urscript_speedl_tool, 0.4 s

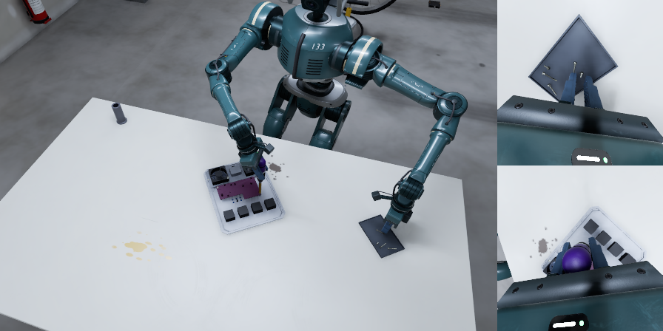R 51 976 744, 39 92 -12, -30 0 -95, 32. L 496 1110 597, -9 99 -12, 58 14 80, 16. Base. Camera 1136, 0 78 62, 100 0 0

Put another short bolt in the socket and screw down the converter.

speedl(in_tool([-0.001, 0.003, 0.006, 0.00, 0.00, 0.00]), a=5) # right
rq_move(255) # right
speedl(in_tool([0.000, 0.000, 0.000, 0.00, 0.00, 0.00]), a=5) # left
rq_move(219) # left
set_base([0.000, 0.000, 0.000])
